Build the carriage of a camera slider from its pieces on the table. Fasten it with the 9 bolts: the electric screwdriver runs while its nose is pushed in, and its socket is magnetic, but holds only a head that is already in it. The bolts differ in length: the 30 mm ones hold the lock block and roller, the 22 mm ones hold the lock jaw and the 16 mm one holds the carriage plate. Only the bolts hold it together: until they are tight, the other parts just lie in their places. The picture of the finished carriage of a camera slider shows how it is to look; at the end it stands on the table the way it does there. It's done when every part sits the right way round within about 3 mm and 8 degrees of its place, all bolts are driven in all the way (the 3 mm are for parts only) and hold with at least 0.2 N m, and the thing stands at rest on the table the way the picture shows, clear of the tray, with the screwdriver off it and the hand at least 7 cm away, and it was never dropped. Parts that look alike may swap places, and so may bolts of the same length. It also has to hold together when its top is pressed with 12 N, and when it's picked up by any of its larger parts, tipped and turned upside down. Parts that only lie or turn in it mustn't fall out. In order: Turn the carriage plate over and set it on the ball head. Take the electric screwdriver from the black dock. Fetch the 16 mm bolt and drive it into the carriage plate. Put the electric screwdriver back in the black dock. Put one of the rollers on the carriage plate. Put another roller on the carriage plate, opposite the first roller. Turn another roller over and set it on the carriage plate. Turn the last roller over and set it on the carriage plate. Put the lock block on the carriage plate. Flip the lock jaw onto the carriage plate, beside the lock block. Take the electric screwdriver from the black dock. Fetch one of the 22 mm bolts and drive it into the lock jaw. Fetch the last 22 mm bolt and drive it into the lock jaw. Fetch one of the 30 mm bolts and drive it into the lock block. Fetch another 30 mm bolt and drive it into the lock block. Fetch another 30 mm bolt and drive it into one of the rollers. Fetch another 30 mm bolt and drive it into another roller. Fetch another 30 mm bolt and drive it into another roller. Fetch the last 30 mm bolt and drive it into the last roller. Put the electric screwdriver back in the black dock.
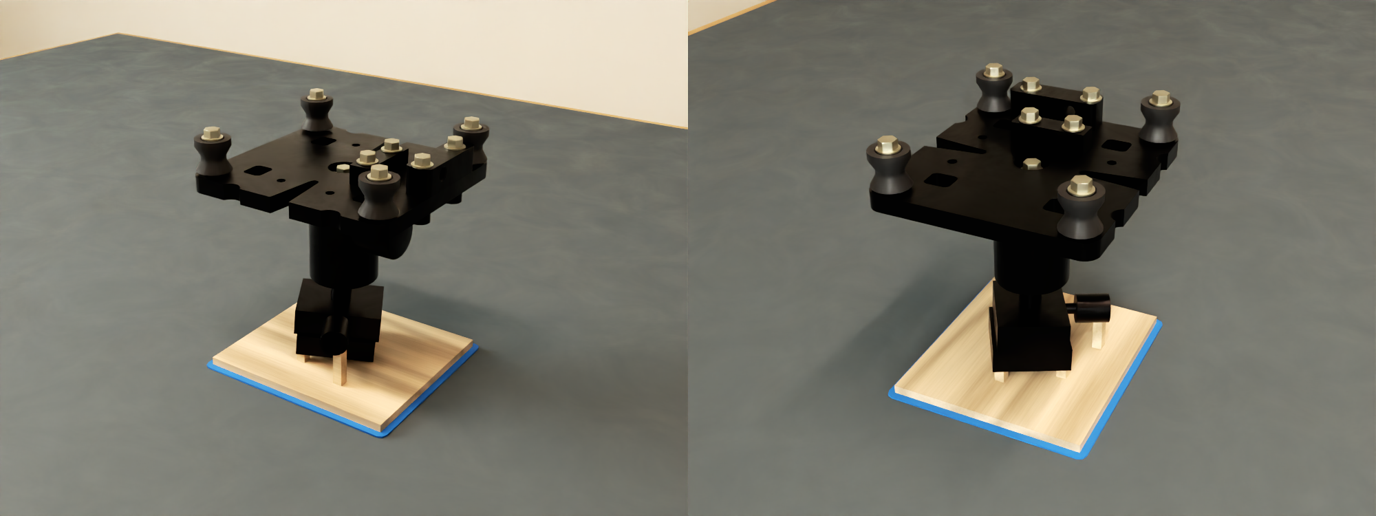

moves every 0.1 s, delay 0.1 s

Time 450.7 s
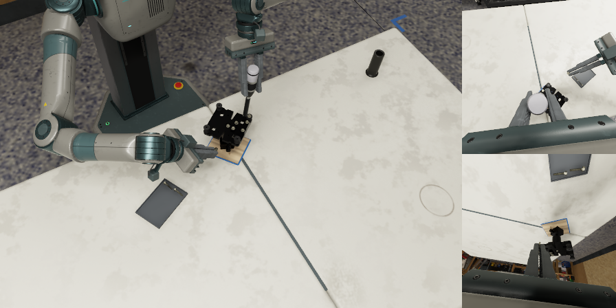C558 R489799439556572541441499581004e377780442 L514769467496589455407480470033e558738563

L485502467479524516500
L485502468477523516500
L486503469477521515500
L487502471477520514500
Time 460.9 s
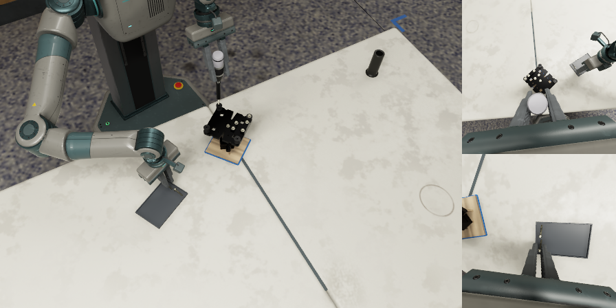C558 R451835433508599510435512425010e364782443 L493769486517594471414500449033e547721557

hold
hold
hold
hold
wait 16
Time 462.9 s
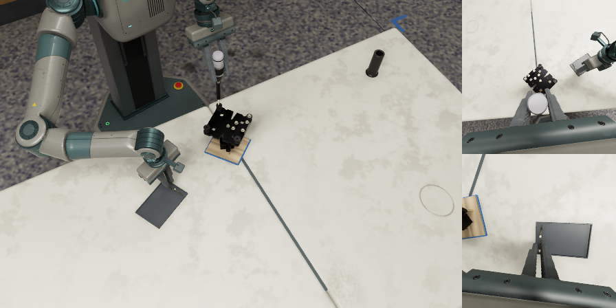C558 R451835433508599510435512425010e364782443 L493769486517594471414500449033e547721557

L501498503
hold
L501501503
L500503502
L500505502
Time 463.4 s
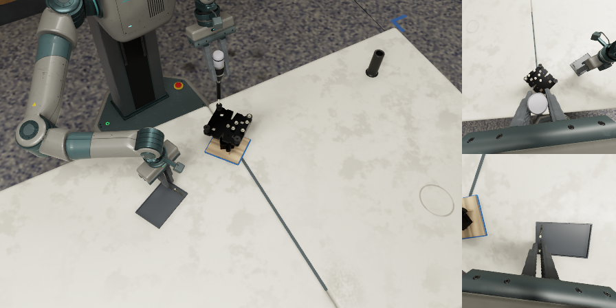C558 R451835433508599510435512425010e364782443 L493769486517594471414500449033e547721557

L500505502
L500505502
L500505502
L500504501
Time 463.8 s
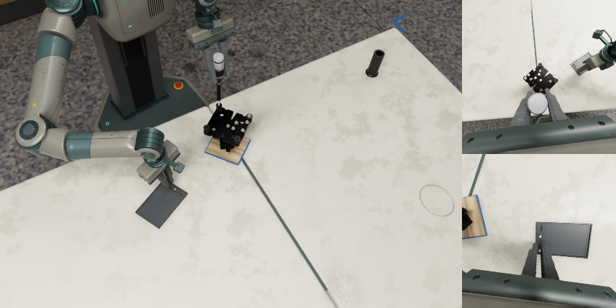C558 R451835433508599510435512425010e364782443 L493772486517594471414500449033e548722557

L500504501
L500505501
L500505502
L500505502
